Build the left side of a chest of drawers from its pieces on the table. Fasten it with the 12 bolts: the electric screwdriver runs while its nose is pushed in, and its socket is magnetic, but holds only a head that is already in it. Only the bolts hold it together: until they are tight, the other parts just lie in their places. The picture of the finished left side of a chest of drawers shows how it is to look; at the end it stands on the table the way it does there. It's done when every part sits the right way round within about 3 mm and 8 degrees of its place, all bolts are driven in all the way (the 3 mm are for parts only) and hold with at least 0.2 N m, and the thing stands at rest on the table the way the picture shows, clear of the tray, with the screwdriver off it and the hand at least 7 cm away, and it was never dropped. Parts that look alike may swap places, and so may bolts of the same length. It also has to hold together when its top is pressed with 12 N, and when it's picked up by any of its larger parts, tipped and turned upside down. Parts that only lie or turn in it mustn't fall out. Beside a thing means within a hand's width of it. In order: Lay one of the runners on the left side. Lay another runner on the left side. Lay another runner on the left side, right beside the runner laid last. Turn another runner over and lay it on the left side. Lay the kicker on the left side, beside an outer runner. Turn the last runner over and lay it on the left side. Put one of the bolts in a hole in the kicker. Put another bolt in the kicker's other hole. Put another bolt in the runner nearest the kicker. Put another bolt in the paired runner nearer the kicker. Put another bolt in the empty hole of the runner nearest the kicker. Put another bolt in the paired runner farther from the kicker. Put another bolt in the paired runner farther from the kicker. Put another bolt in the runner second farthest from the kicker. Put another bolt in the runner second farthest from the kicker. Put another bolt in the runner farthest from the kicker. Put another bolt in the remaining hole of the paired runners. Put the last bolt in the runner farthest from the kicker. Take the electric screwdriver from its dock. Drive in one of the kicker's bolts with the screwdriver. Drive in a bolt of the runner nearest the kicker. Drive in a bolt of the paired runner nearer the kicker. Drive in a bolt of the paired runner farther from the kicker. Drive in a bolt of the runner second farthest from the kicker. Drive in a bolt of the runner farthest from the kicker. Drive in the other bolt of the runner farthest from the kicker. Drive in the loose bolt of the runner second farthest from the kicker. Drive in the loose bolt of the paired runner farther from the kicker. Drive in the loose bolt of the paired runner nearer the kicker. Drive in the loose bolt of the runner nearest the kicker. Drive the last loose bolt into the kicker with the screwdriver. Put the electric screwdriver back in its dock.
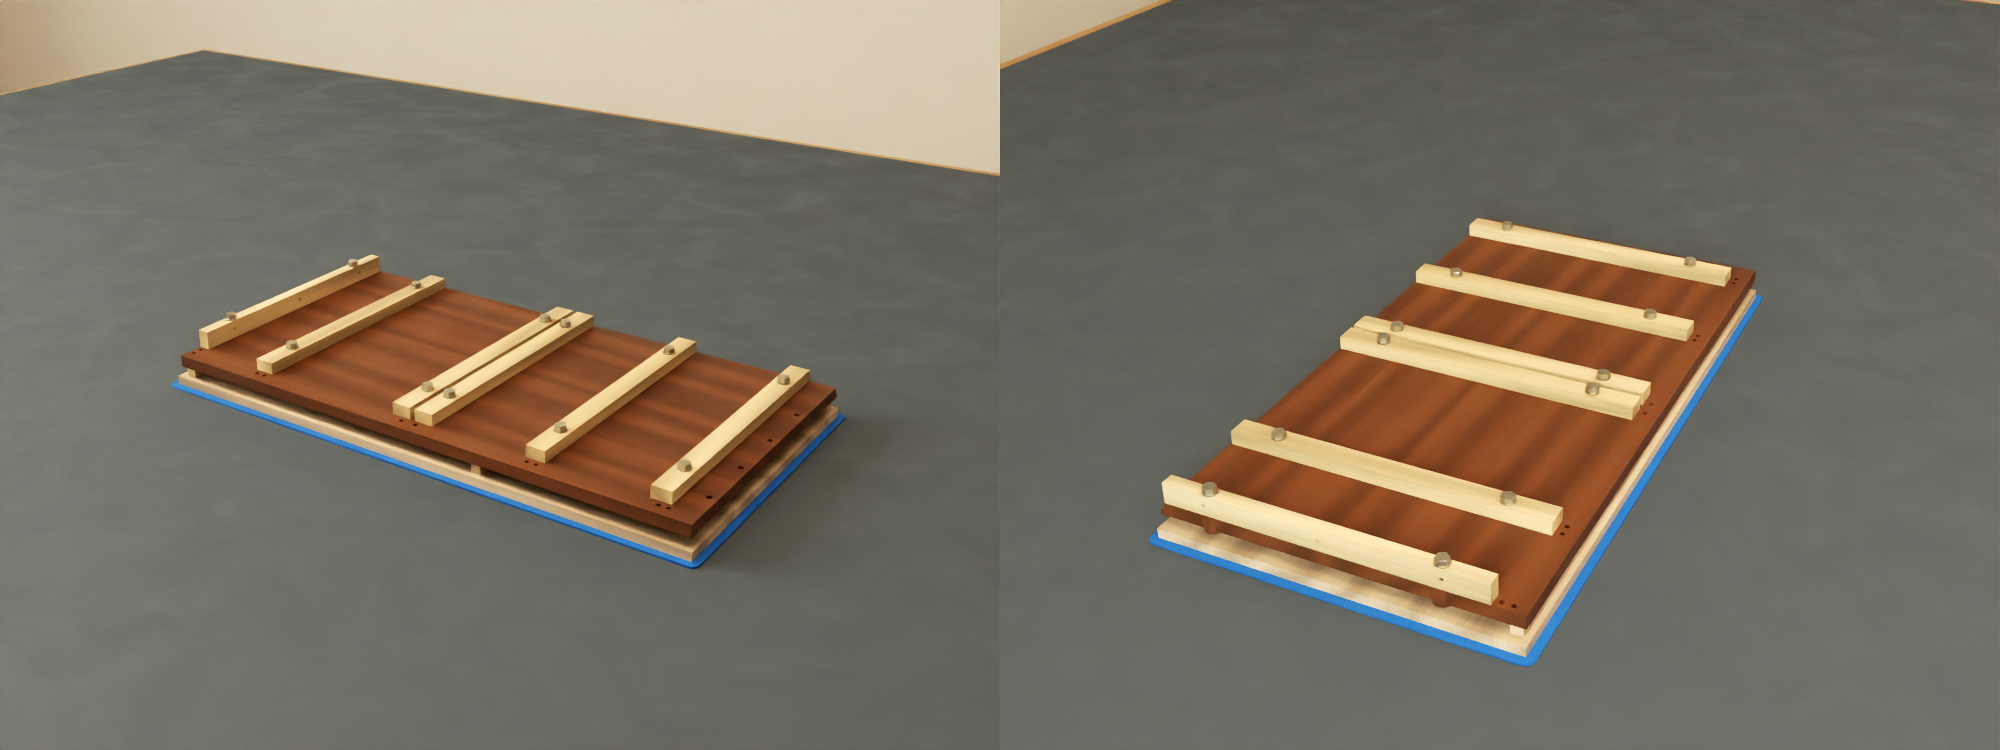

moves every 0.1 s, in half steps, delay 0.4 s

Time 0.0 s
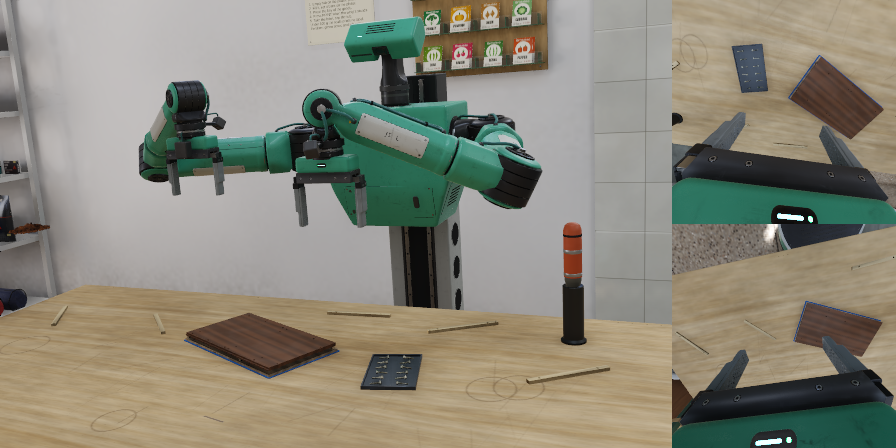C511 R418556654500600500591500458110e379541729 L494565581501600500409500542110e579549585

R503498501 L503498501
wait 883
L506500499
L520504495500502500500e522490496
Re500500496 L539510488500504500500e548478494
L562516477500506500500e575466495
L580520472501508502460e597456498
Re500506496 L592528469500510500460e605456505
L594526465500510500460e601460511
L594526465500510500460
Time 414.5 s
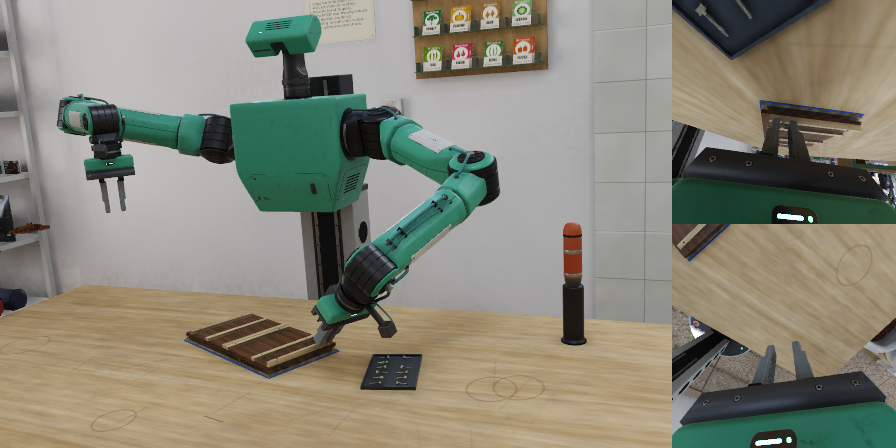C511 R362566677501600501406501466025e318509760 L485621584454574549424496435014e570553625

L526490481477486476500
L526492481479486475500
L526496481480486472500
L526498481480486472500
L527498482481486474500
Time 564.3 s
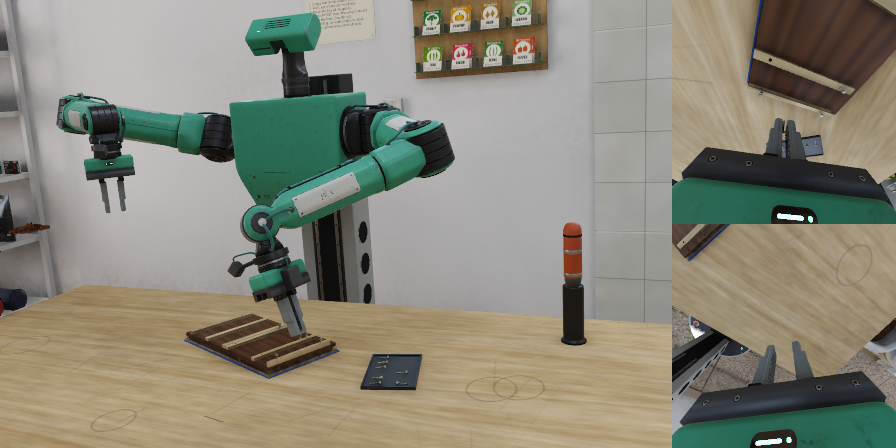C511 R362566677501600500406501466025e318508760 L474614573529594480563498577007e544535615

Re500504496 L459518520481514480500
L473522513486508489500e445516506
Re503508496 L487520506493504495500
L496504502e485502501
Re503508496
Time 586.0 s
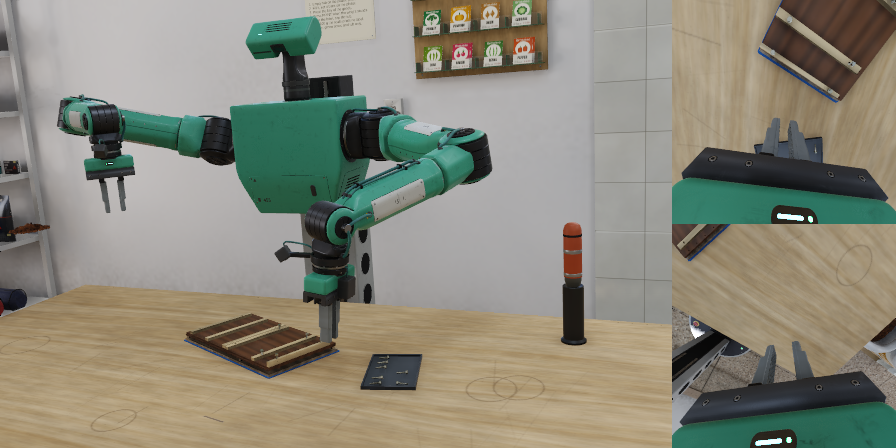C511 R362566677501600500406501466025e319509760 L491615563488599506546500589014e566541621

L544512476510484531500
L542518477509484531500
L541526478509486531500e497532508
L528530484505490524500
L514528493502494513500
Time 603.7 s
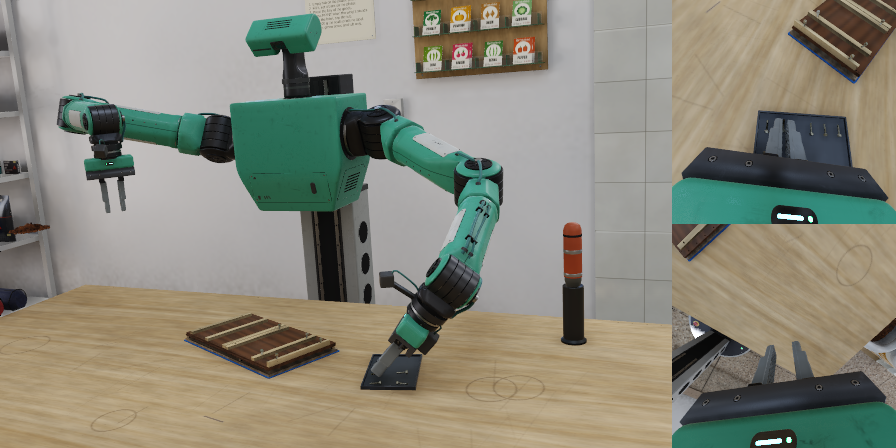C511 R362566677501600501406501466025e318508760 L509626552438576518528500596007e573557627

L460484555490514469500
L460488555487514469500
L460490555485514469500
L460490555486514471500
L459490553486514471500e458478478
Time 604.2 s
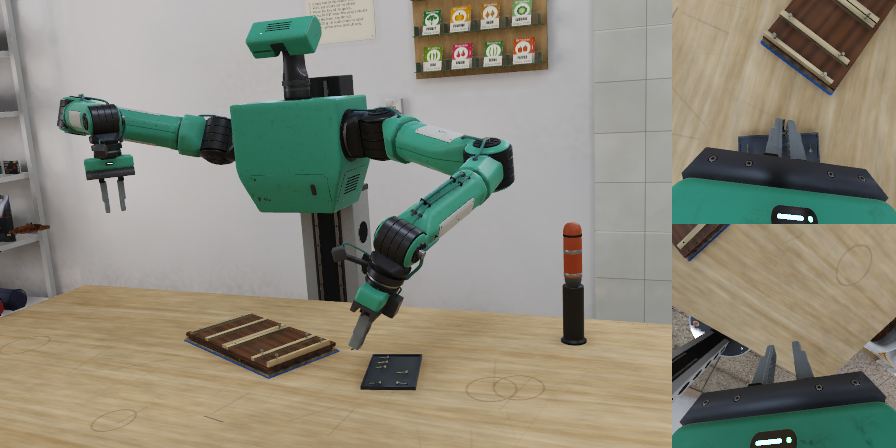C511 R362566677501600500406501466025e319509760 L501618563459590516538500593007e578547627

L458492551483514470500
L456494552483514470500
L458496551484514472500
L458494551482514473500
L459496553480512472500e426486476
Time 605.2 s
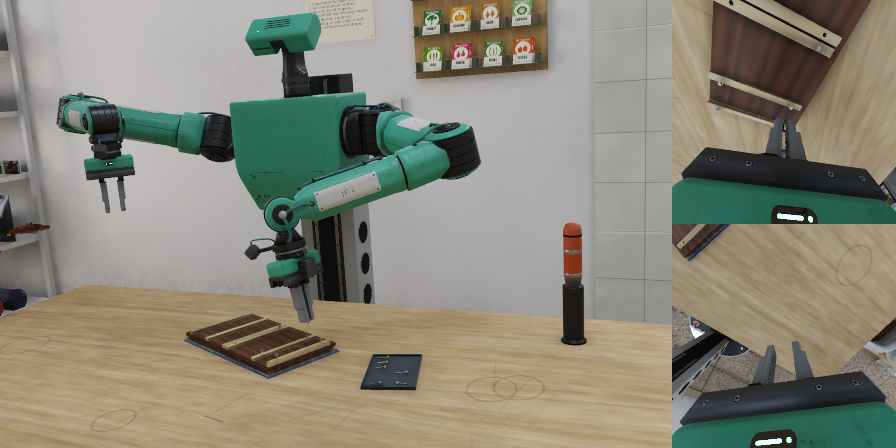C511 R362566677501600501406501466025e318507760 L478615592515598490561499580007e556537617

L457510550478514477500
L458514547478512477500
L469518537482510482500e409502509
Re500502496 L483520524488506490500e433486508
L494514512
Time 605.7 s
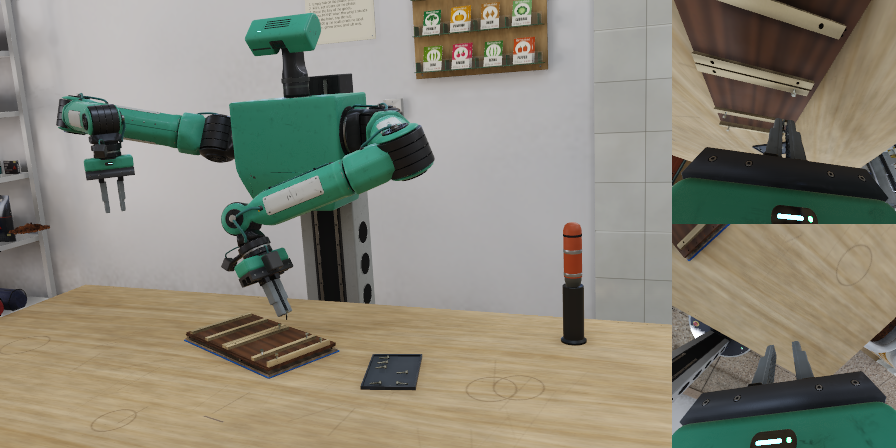C511 R362566678501600500406501466025e318508760 L465615607538585465571498570007e531536614

L500506504500502500500
Le494494501
L503500501500500500500
hold
hold
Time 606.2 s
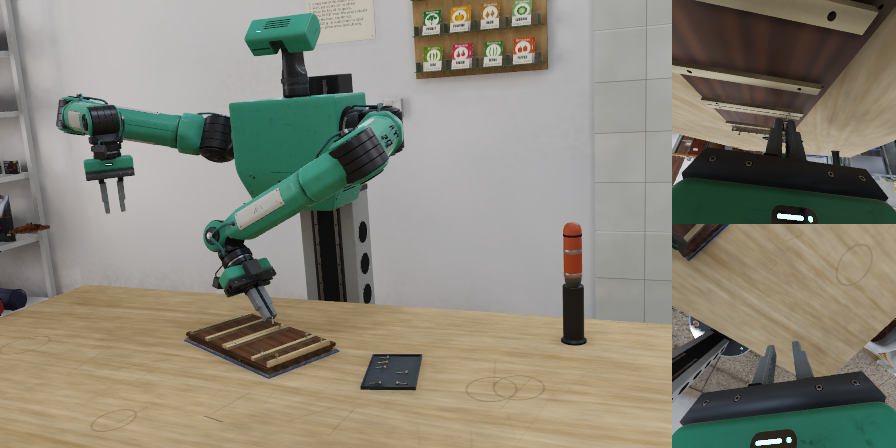C511 R362566678501600500406501466025e318508760 L457619615546574450576497565007e511537615

hold
hold
L503498501
hold
hold
hold
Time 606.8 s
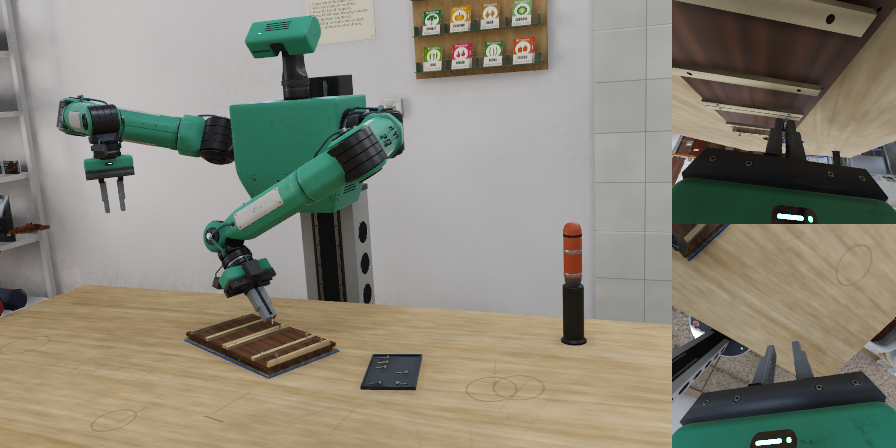C511 R362566678501600500406501466025e318509760 L457620615545574450576497565007e510536615

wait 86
L504500503
L507504505501500502500
L510508506499498503500
L509508505499498503500
L506508504
L504506503
hold
L501500502
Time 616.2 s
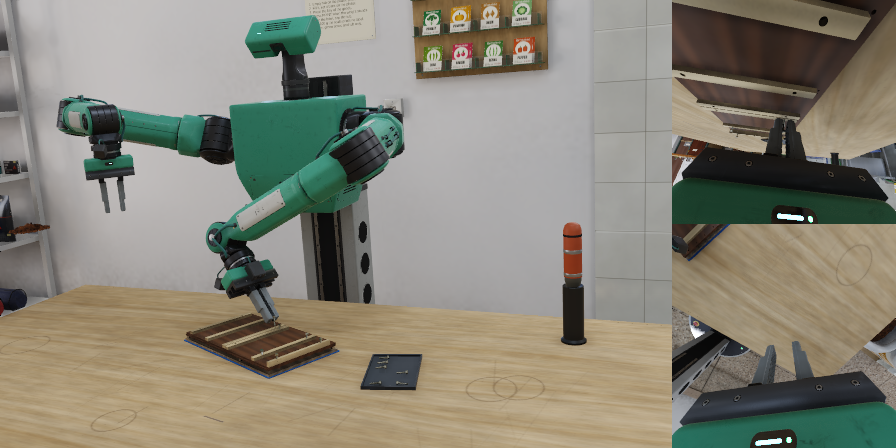C511 R362566678501600500406501466025e318509760 L458621616545574450576498565007e511536615

hold
hold
hold
hold
hold
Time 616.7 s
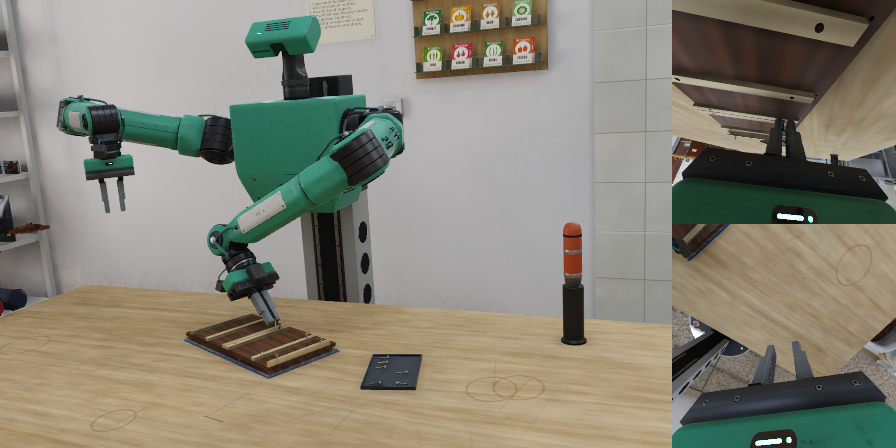C511 R362566678501600500406501466025e318509760 L458622616545574450576498565007e511537615

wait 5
L502502499
L502504499
L503506501
L503508501
hold
L502500499502500499514
L503498501502500499507
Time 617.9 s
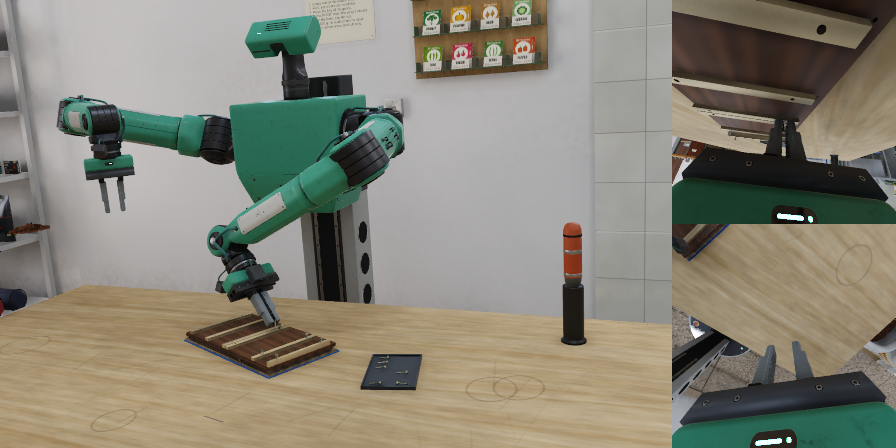C511 R362566678501600500406501466025e318509760 L458623616545574450576498565007e511538615

hold
L503500501
hold
hold
hold
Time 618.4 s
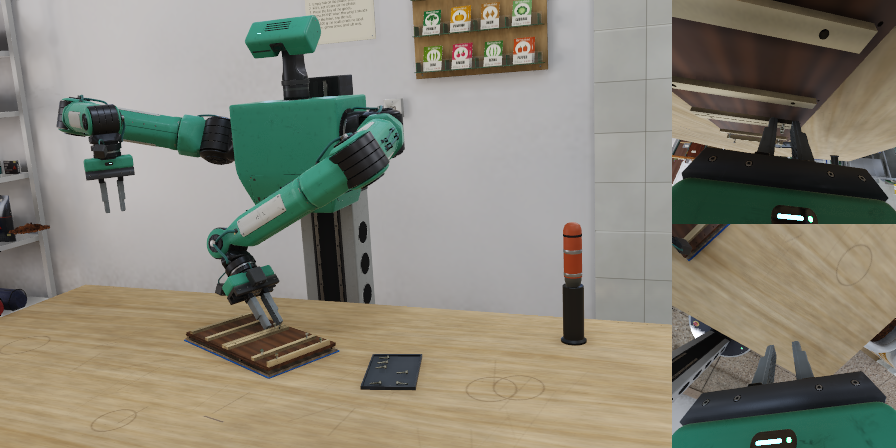C511 R362566678501600500406501466025e318509760 L458624616545575451576497565015e511539615

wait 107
L501494502
L500482504499500503500
L504470503502500504500
L518462491509496509500
L534460479514490515500
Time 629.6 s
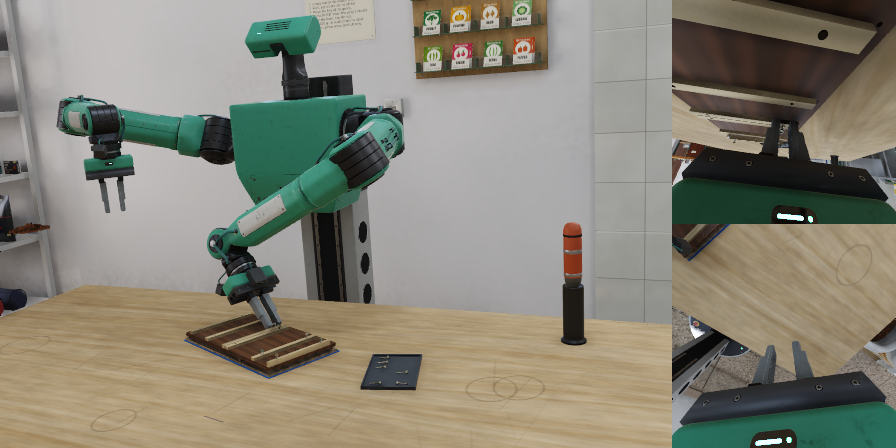C511 R362566678501600500406501466025e318509760 L459624616545575451576497565014e511539615

L547470468519486520500
L550482465522486523500
L548490466522486523500e600492505
Re500492496 L547494468520486524500
L545494469518486524500
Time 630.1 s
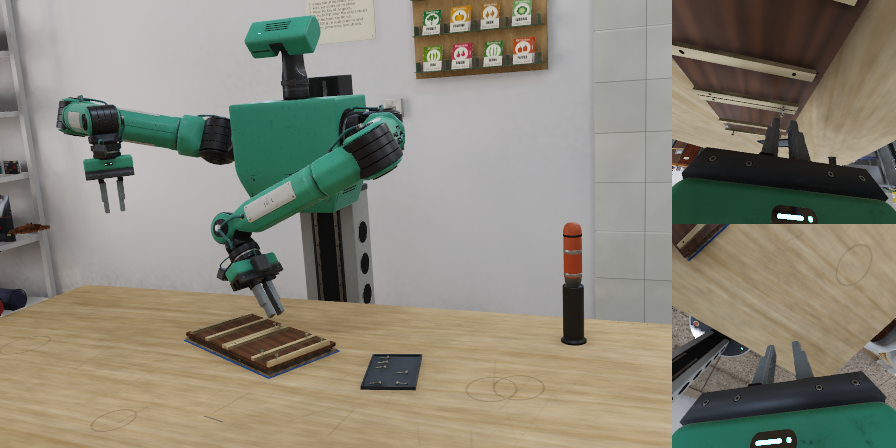C511 R362566678501600500406501466025e318509760 L461618615542579455574498567014e521534614

L546496467518484524500
L548502466518484524500
L545498465518486527500
L543498466518486527500
L545500465517486525500
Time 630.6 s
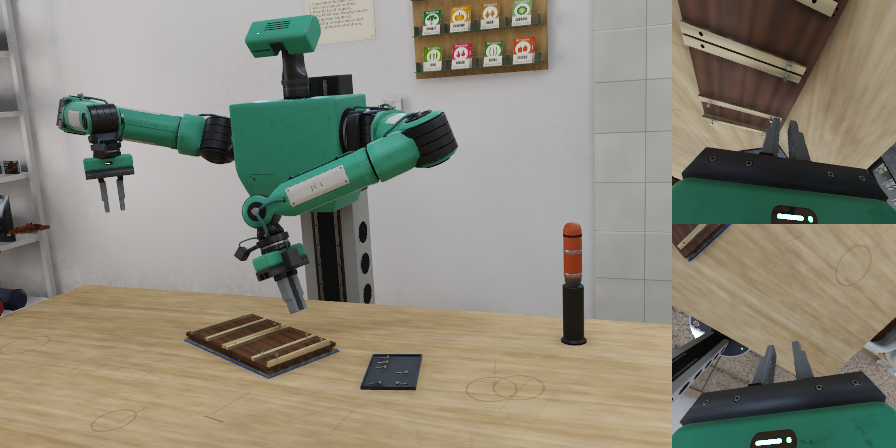C511 R362566677501600500406501466025e318508760 L474613605526594479564499577014e548531615

L545502465515486526500
L543504466514486529500
L542504464514486529500
L544504463513484527500
L542504464511484528500
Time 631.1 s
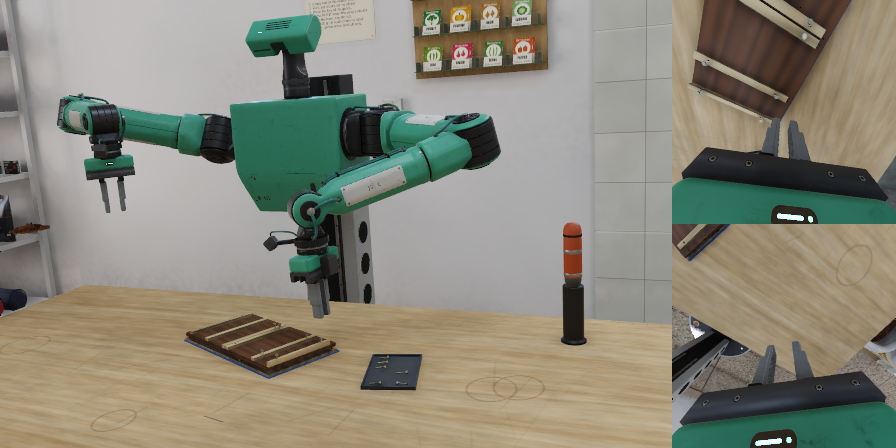C511 R362566677501600500406501466025e318508760 L485614595506600497553499585014e571535623

L541506465509486529500
L541506465509486529500
L541506465510486531500e522512518
L542510462509486531500
L541514460508486530500
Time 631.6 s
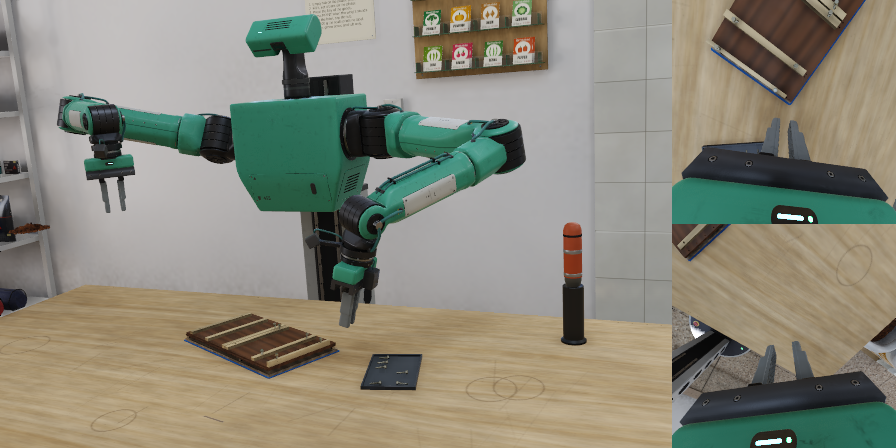C511 R362566677501600500406501466025e318508760 L499616584476596510539500592014e585539631

L538522464507486528500
L533526466506486526500
L521526479502490519500
L509522491501494511500
L504512498
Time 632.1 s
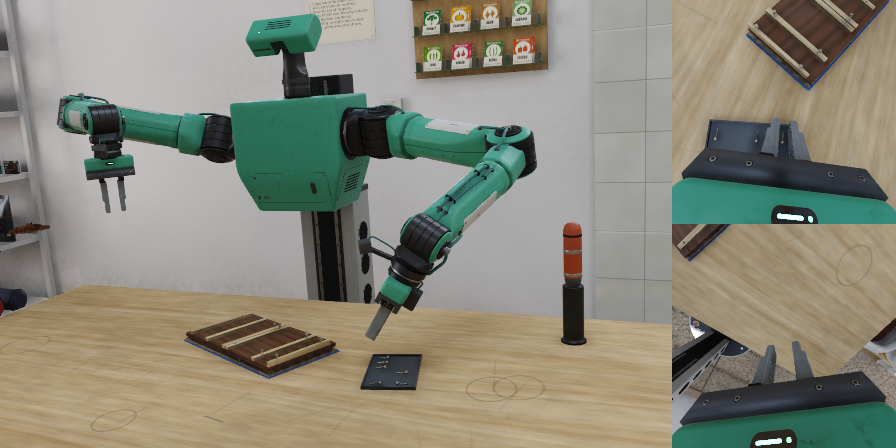C511 R362566677501600500406501466025e318508760 L509618574450586514528501596014e592544637

hold
hold
hold
hold
hold
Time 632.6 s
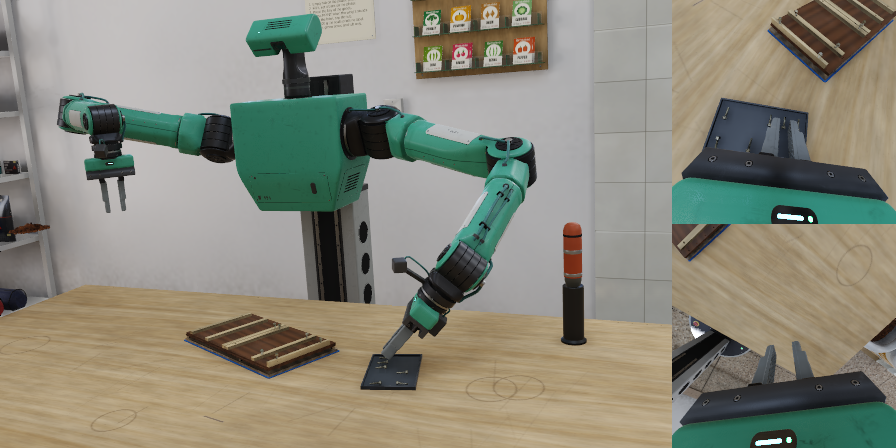C511 R362566677501600500406501466025e318508760 L515625567435575512519501598014e592550638

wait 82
L497500504500502500500
L493508503500508500500
L489512505502510499500
L491512504
L495508504500502500500
hold
hold
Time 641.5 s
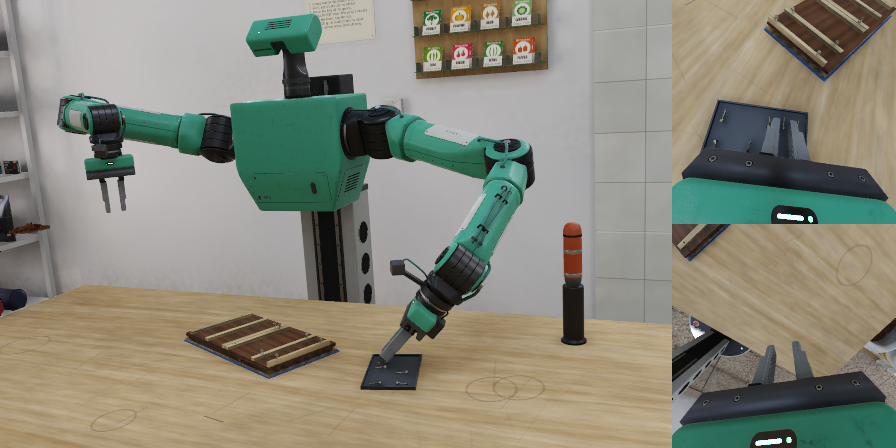C511 R362566677501600500406501466025e318508760 L514627568435575514522500597014e591550637

L501498502500500500487
hold
hold
hold
hold
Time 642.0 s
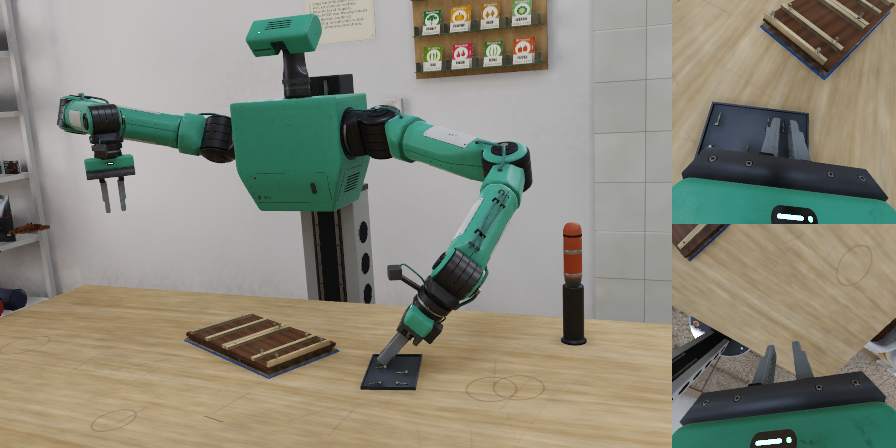C511 R362566677501600500406501466025e318508760 L513628568436575516524500597014e589552636

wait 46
L499492503499500498500
L495476504498502496500
L486464509497504493500e499476494
L464460517496508482500
L448464525493512472500
L441470531491514469500
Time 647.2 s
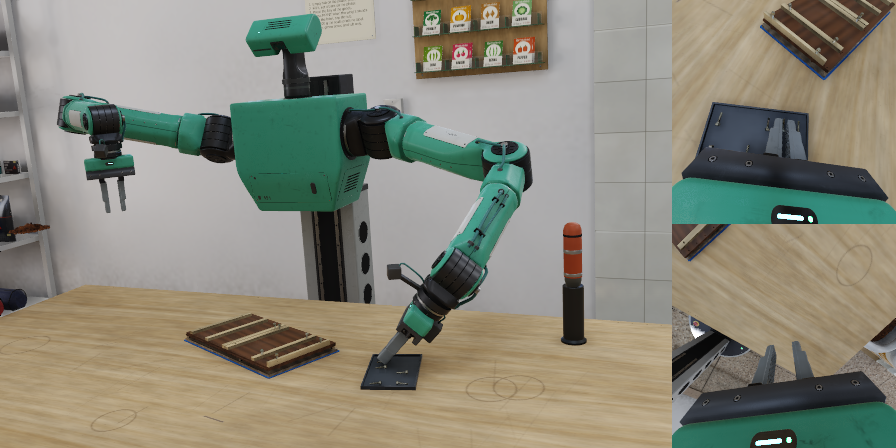C511 R362566677501600501406501466025e318508760 L513628568436575516524500597007e589551636

L443478530490514469500
L443482530490516469500
L443486530489516468500e448474465
L443488530487514469500
L442490528485514469500
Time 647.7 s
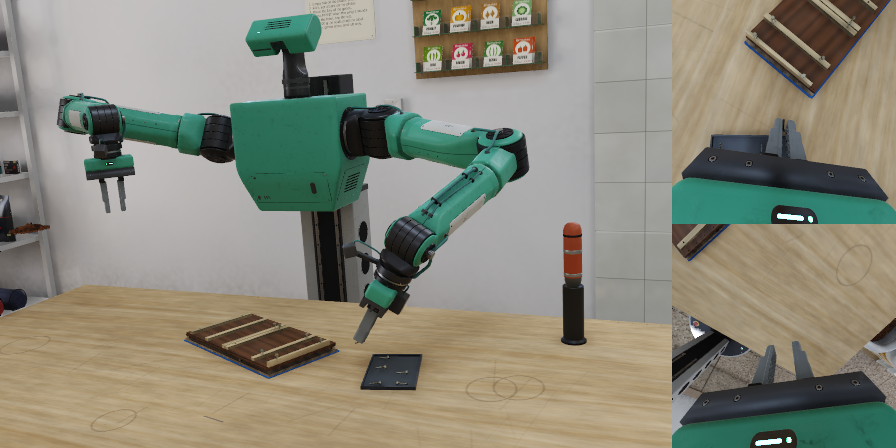C511 R362566677501600501406501466025e318508760 L501618574456588516533500594007e587544633

L442492528485514469500
L444492527486514471500e423478466
Re500504496 L444492527484516472500
L443494525482516471500e413480471
Re501506497 L442496526482514471500
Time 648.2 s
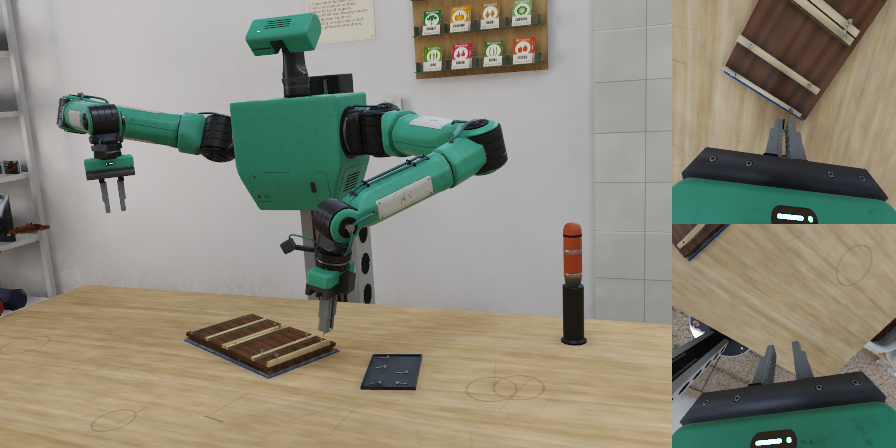C511 R362566677501600501406501466025e318508760 L486616582486599508546499589007e573538624

L441492524482514473500e401482479
L444498527482514473500
L441492524481514474500
L442498526481516474500
L441500524479516475500
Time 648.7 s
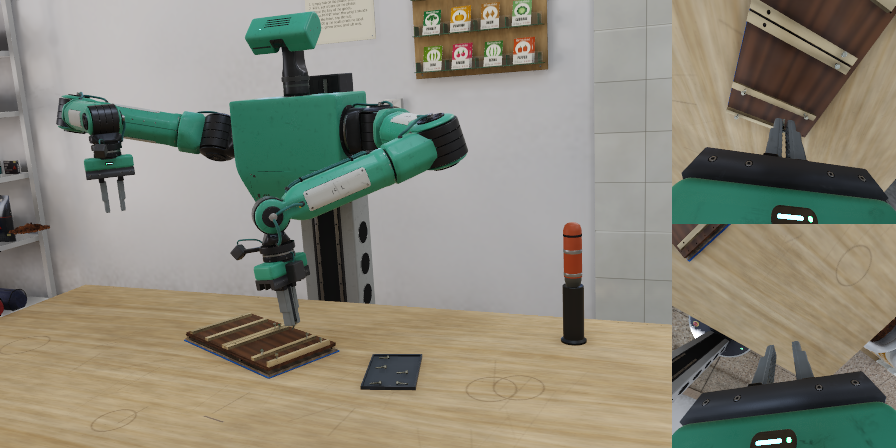C511 R362566677500600500406501466025e318507760 L471614587511599494557499582007e551532616

L440502523477514476500
L440508523477514476500e384502514
L441514524476514478500
L448518521478514482500
L467522514485510487500
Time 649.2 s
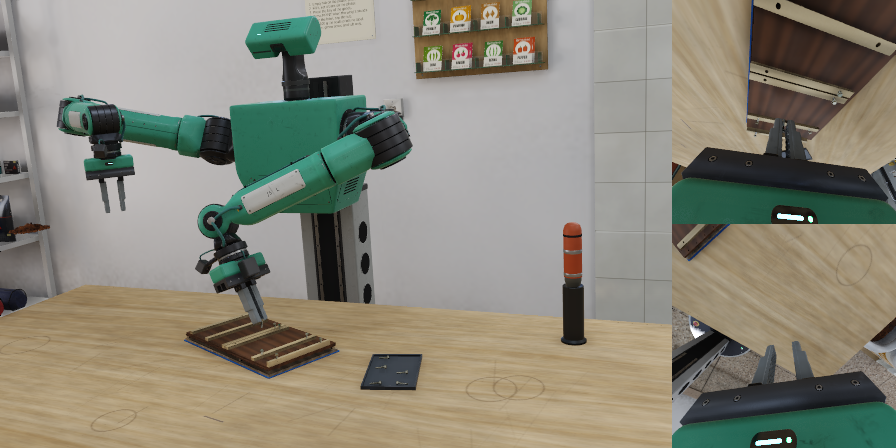C511 R362566677501600500406501466025e319509760 L453614595535589470569497572007e523529614

L484516508492504493500
L495510504
hold
L503498501
hold
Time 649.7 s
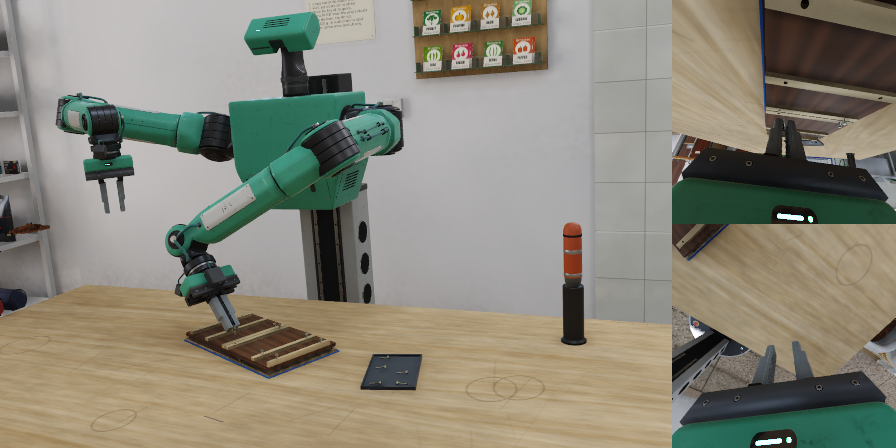C511 R362566678501600500406501466025e318507760 L439619600545574451576497565007e497532619

hold
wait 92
L501500497
L497504495501500502500
L497508493
L497508495501500502500
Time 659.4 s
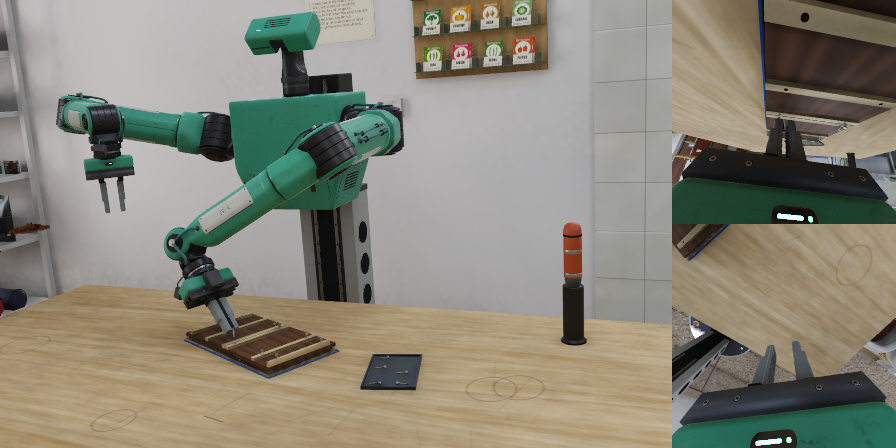C511 R362566678501600500406501466025e318507760 L439620600546574450576497565007e495533619

L501506497
L503504501
hold
hold
hold
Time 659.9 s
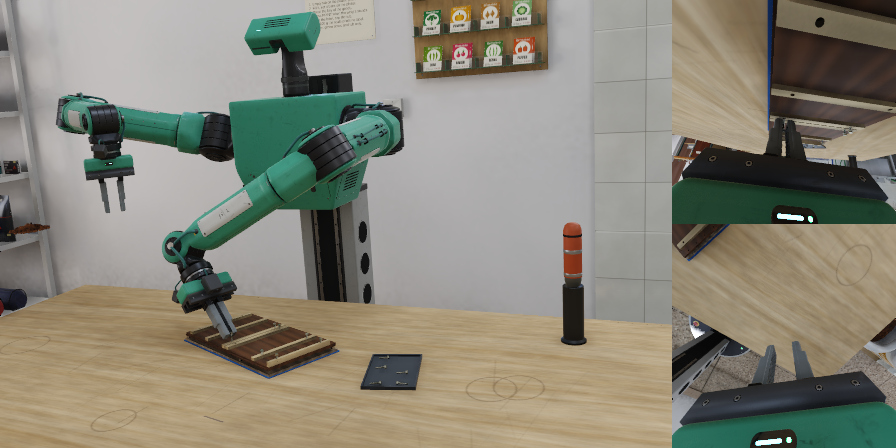C511 R362566678501600500406501466025e318507760 L438622598545575451576497565007e494535620

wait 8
L501500502
L501502502
L503506501
L502506499
L502506499
hold
L503500501500500500514
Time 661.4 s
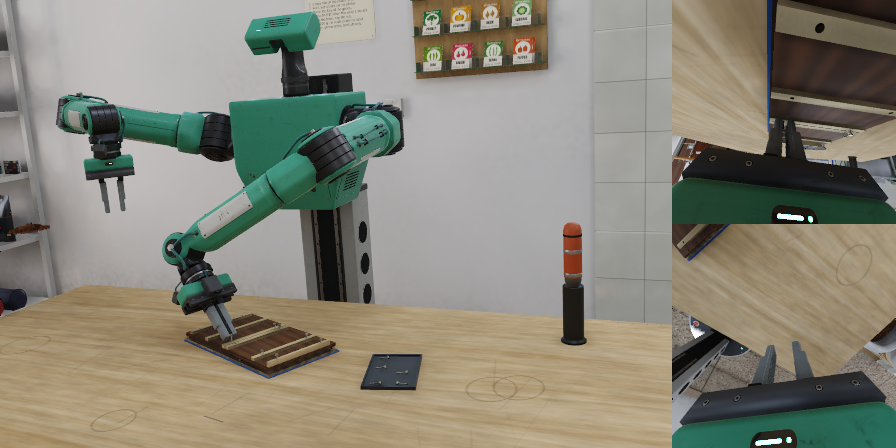C511 R362566678501600500406501466025e318507760 L438623598545575451576497565007e494536620

L503498501500500500507
hold
hold
hold
hold
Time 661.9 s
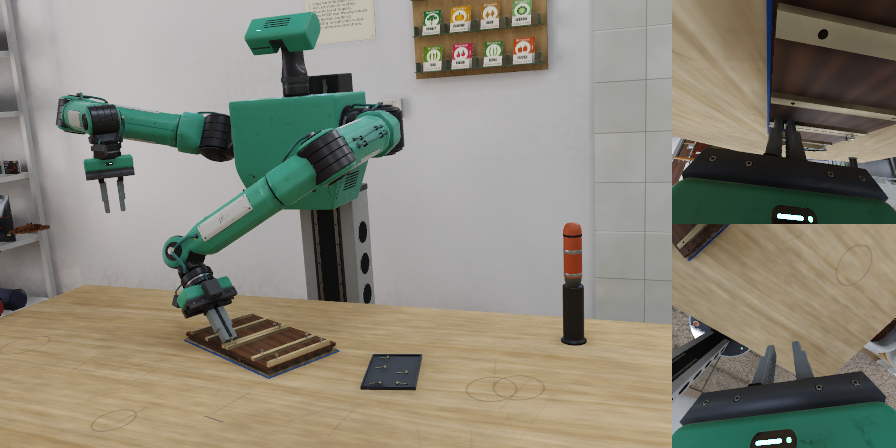C511 R362566678501600500406501466025e318507760 L438624598545575451576497565007e494537620

hold
hold
hold
hold
hold
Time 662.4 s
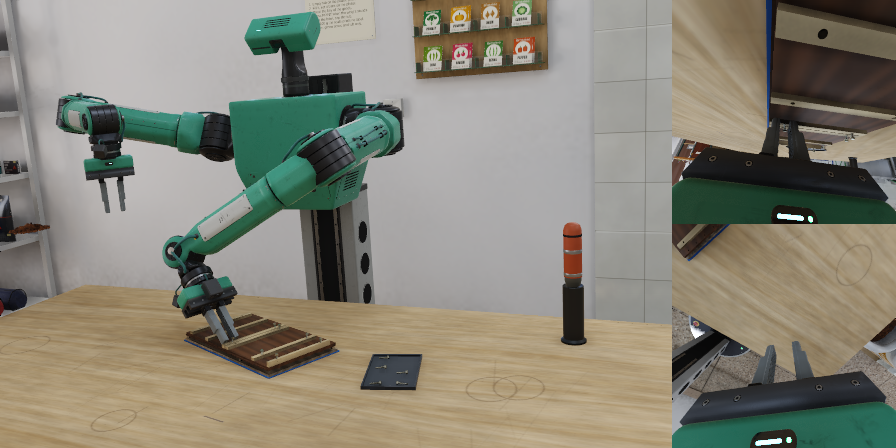C511 R362566678501600500406501466025e318507760 L438624598545575451576497565014e494537620

hold
hold
hold
hold
hold
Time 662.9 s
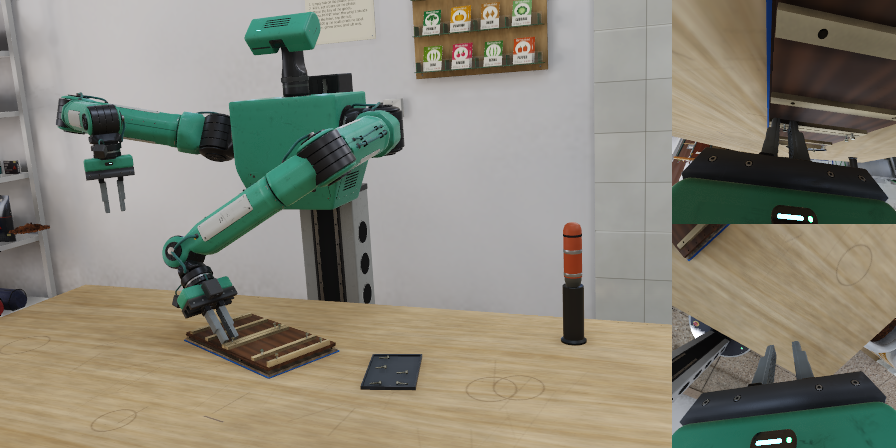C511 R362566678501600500406501466025e318507760 L438624598545575451576497565014e494537620

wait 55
L501496502
L500484504
L503470505503498501500
L522462496508494507500
L545460483514490515500
L563468474520486519500
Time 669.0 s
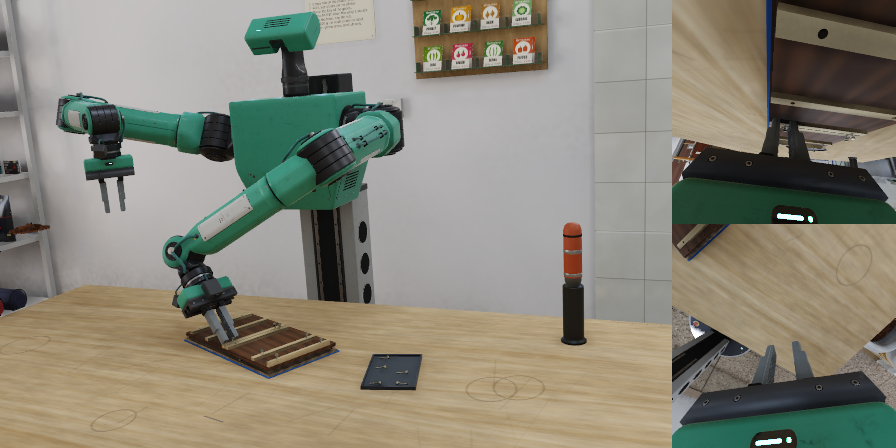C511 R362566678501600500406501466025e318507760 L438624598545575451576497565014e494537620

L572480470521486521500e601484480
Re500500496 L571490468520486524500
L567494470520484524500
L570496470520486524500e599506499
L569494469519486526500
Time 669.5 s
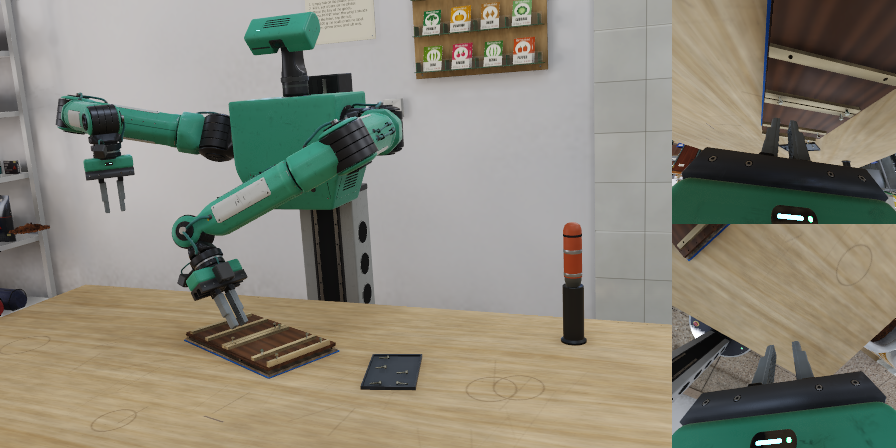C511 R362566678501600500406501466025e318507759 L446615595541583462571497570014e509531615

L569498469519484526500
L567500470518484524500
L565500469517486525500
L566500470515486526500e578512520
L567500470516486528500
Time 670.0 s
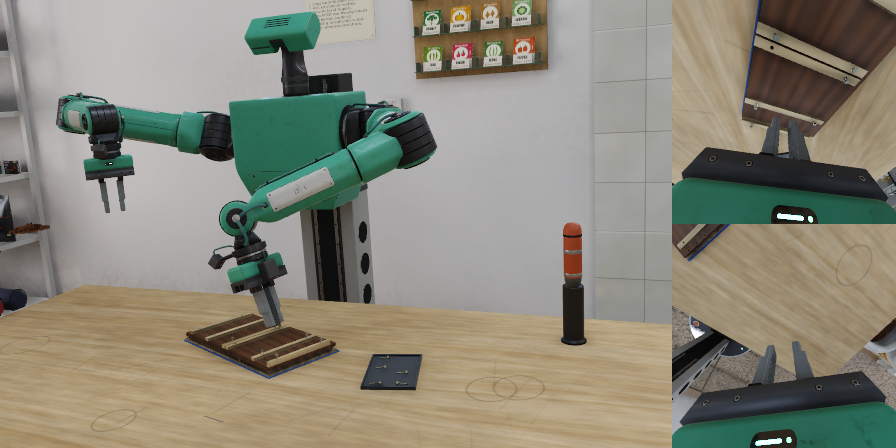C511 R362566678501600500406501466025e318507760 L464614586523596485562498579014e538530614

L565500469516486528500
L566502466513484527500
L566502466511484528500e555516527
L567504468512486530500
L565506469512486530500
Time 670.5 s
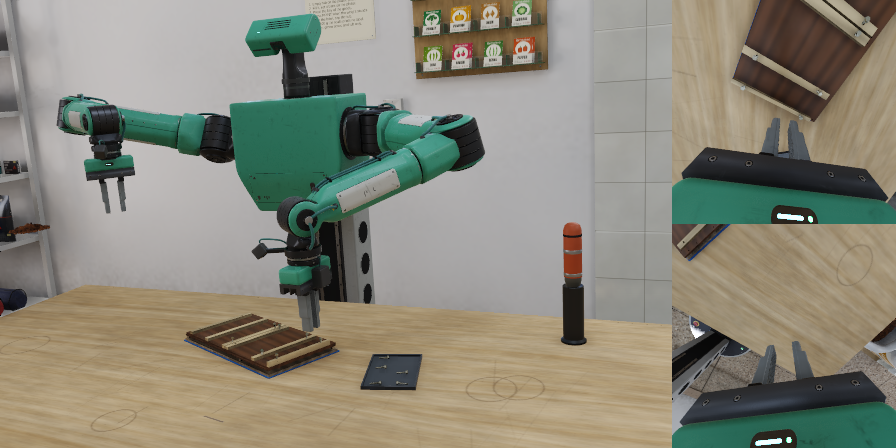C511 R362566678501600500406501466025e318508760 L483614577499600503550498587014e562534619

L564510467509484529500
L563508465509484529500
L564510467510486531500
L563514465508486530500e512524512
L559520467505486529500
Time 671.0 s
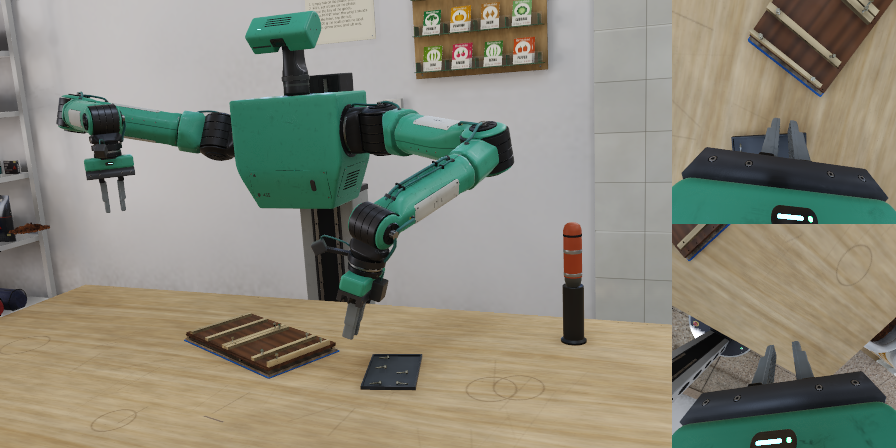C511 R362566677501600500406501466025e318507760 L501615568471595513538499593014e578540627

L552522470504486527500
L535526481504490518500
L518524491503496510500
L505514497500498504500
hold
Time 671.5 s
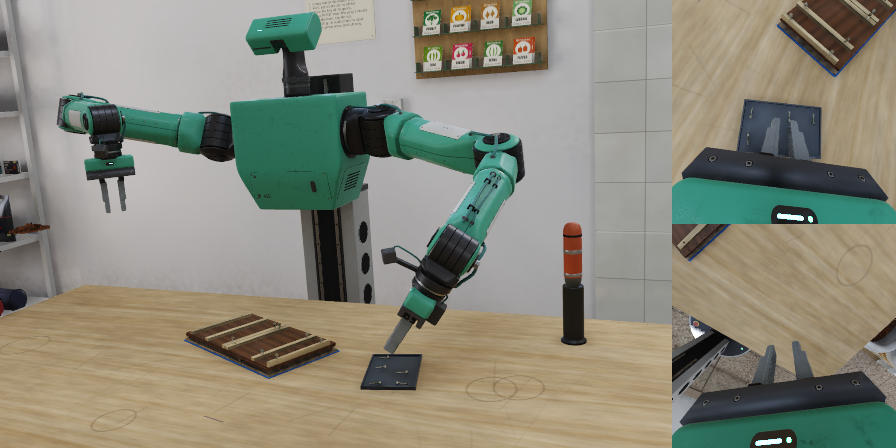C511 R362566677501600500406501466025e318508760 L518620557443581514524500597014e584547632

hold
hold
hold
hold
hold
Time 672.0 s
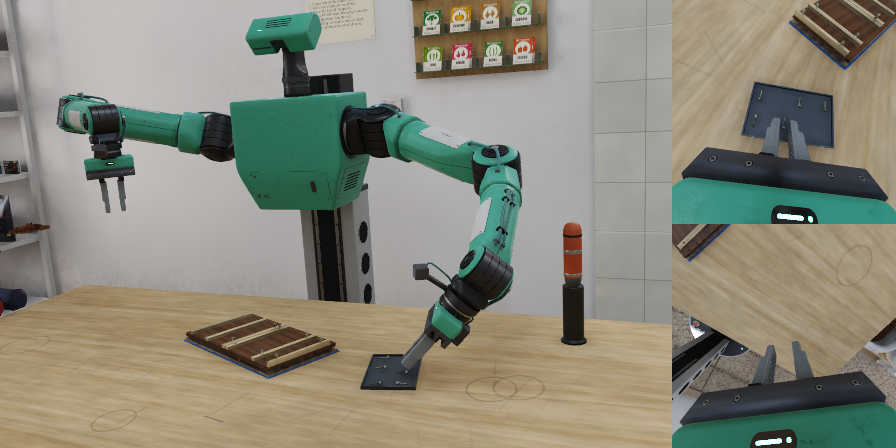C511 R362566677501600500406501466025e318508760 L523625554435575513519500598014e583552632

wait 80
L497504504500504500500
L492512506500512500500
L491514504500512500500
L495510503
L497506504
hold
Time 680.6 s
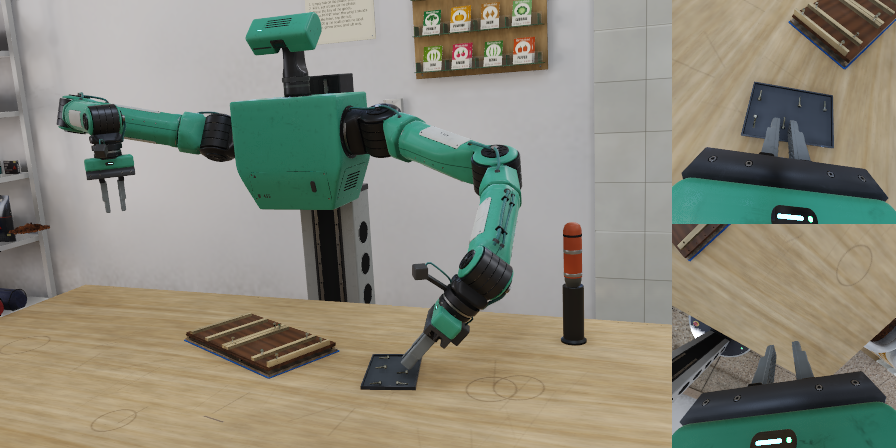C511 R362566677501600500406501466025e318508760 L523625554435575514521500598014e582553632

hold
L499498503500500500487
hold
hold
hold
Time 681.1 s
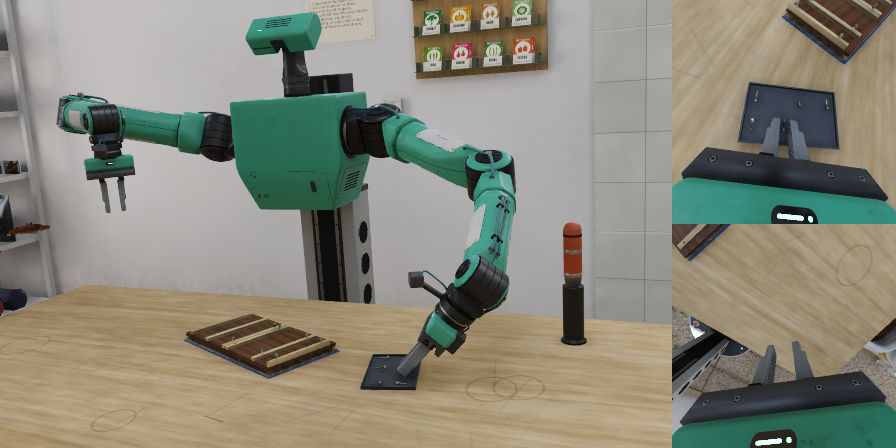C511 R362566677501600501406501466025e318508760 L521628555436575517526500597014e579555630

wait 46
L501496502
L498484505499500498500
L494470510498502496500
L477462527496506487500e517464503
L457460545493510477500
L446466557491512473500
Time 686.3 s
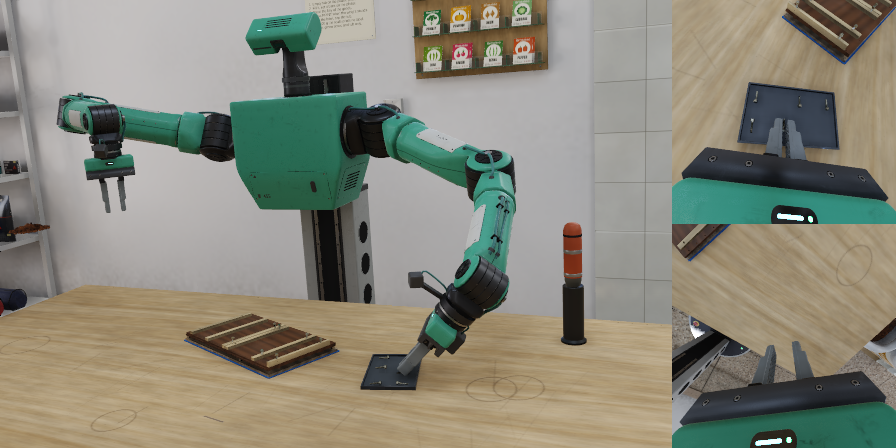C511 R362566677501600500406501466025e318508760 L521628555436575517526500597007e579555630

L442476564490514469500
L442480564489516468500
L443482561490516469500e481470483
L441488562488514470500
L439488563487514469500
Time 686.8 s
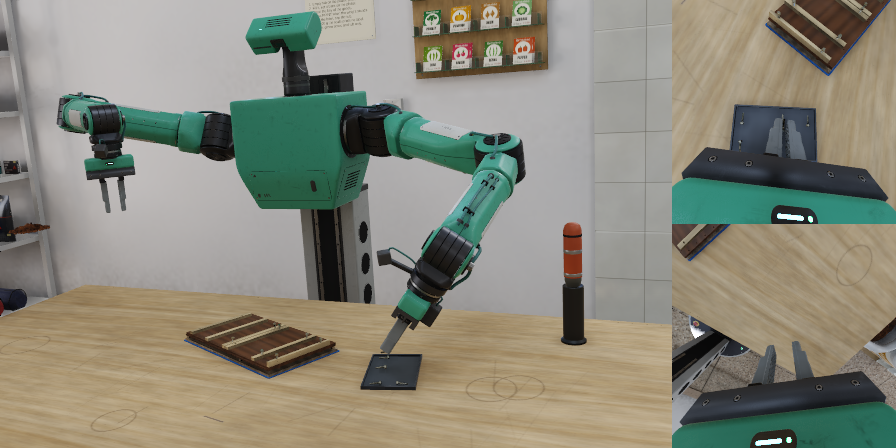C511 R362566677501600501406501466025e318507760 L513620563450585517532500595007e585546632

L441488562487514469500
L440490560485514469500e444480467
L440492560483516470500
L440492560484516472500
L440496560484514472500
